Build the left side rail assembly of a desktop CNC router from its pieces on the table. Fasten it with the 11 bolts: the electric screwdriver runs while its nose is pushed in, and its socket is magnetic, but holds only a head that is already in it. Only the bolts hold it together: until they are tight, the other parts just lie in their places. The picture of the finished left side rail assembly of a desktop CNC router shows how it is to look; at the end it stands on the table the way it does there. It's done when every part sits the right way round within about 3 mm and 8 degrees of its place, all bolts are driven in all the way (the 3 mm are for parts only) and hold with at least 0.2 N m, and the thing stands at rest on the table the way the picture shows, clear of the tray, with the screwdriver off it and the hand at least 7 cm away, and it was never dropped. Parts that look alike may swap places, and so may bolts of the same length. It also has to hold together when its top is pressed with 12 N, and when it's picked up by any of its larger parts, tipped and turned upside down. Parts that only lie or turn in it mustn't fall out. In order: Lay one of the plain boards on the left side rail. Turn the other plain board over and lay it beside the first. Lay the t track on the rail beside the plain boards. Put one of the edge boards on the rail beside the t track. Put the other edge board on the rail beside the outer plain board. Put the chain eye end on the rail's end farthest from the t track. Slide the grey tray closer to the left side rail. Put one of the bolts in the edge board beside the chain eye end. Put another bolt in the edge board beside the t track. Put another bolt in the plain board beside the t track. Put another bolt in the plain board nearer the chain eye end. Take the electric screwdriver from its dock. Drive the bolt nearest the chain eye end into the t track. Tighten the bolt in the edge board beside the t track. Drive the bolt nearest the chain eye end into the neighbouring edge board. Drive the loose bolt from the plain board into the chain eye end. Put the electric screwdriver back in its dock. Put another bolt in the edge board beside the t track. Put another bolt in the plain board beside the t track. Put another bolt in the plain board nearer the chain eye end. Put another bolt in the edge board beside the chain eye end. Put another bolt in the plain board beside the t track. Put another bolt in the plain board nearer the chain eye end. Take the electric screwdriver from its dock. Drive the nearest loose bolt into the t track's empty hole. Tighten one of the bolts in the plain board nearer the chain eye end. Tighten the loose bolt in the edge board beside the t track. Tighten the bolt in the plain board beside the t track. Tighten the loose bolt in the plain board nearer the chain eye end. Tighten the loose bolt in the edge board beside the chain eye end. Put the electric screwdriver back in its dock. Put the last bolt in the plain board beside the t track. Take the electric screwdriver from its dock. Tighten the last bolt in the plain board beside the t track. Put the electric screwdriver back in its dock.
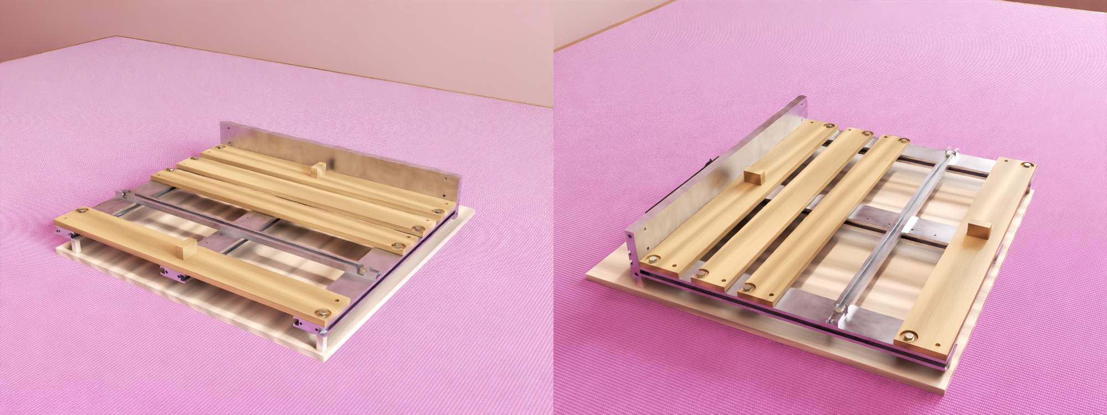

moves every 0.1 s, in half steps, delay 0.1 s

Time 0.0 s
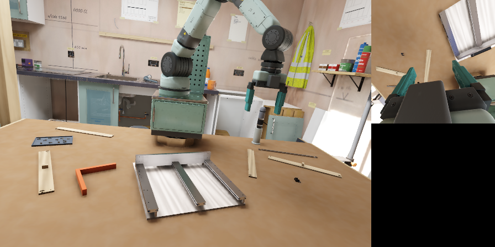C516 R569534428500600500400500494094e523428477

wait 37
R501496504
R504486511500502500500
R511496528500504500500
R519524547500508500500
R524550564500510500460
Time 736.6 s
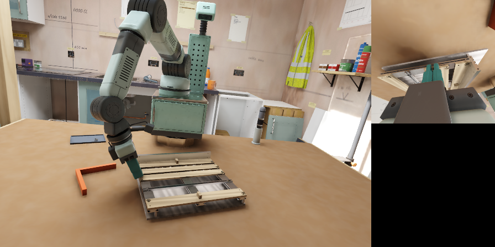C516 R472591401538592515466499594006e466468433

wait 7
R500502500
hold
hold
hold
hold
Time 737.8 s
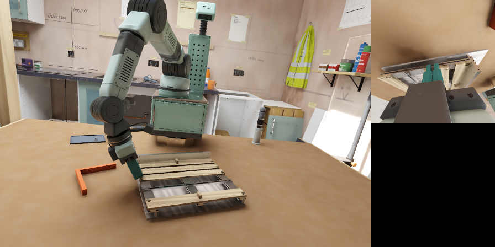C516 R472591401538592515466499594006e466468433

hold
hold
hold
R500502500
R500502500500500500514
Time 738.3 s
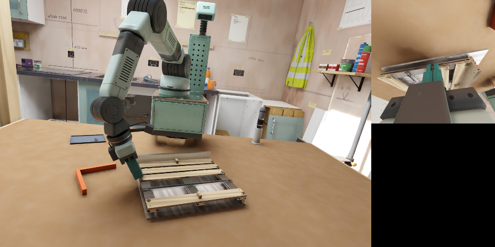C516 R472591401538592515466499594006e466468433

R500502500500500500505
hold
hold
hold
hold
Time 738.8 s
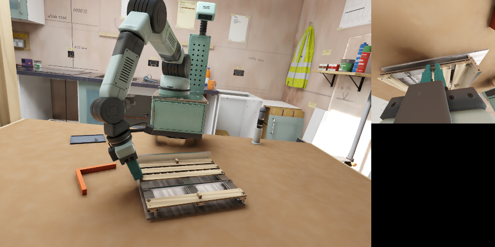C516 R472591401538591515466499594011e466468433

hold
hold
hold
hold
hold
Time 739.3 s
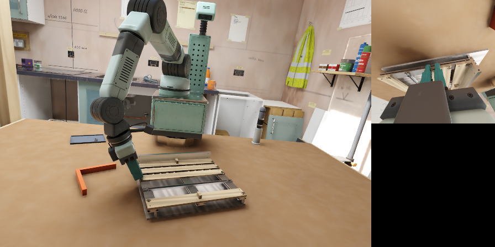C516 R472591401538592515466499594011e466468433

hold
hold
hold
hold
hold
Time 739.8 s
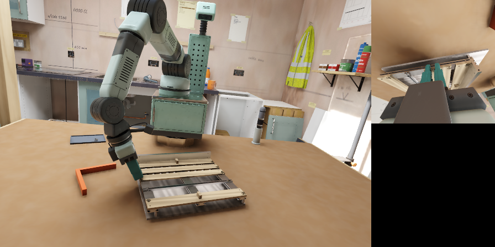C516 R472591401538592515466499594011e466468433

R500494500
R501476502
R495464506499504502500
R484468515496518507500
R471482528496532514500
